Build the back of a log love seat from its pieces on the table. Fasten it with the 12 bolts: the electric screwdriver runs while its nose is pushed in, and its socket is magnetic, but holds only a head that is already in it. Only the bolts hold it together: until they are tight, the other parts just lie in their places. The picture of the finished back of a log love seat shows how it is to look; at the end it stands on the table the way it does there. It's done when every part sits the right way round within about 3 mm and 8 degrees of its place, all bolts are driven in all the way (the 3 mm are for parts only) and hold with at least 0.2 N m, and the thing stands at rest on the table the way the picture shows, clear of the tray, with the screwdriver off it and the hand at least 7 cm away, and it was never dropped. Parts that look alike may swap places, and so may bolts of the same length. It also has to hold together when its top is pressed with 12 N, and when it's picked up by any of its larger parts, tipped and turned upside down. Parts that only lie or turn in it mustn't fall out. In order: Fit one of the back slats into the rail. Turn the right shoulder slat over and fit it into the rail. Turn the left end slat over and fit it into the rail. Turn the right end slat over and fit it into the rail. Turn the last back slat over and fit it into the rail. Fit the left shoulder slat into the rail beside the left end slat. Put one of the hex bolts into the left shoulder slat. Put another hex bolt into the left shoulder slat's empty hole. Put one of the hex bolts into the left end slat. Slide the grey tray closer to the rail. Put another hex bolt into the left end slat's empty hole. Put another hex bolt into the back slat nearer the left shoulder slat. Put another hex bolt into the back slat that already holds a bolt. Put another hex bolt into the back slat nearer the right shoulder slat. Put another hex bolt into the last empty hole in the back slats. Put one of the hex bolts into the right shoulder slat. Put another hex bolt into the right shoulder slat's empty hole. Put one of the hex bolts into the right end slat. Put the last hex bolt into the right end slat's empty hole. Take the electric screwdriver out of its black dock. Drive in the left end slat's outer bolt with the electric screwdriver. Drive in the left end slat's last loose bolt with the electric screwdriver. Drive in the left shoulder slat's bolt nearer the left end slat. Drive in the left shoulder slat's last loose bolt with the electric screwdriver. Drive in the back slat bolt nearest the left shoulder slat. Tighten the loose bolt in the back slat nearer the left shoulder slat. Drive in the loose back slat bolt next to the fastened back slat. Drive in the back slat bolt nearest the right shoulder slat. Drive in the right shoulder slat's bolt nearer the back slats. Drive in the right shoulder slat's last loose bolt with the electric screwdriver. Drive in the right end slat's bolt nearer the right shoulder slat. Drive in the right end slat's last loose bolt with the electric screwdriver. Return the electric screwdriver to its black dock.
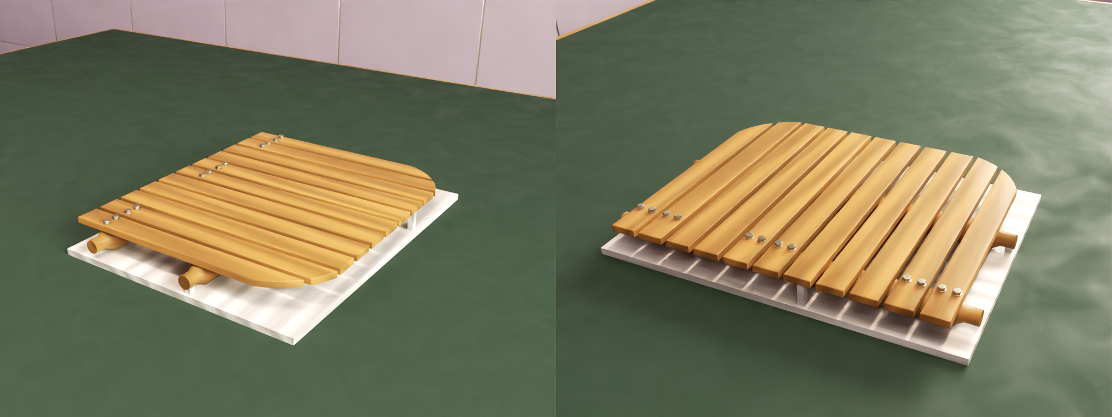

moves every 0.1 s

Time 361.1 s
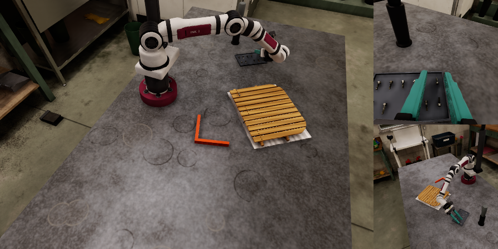C551 R597675516495552585600500506032

hold
hold
hold
hold
hold
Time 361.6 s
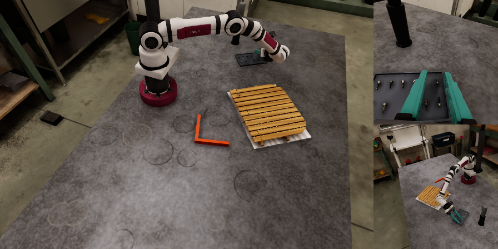C551 R597675516495552585600500506032

hold
hold
hold
hold
hold
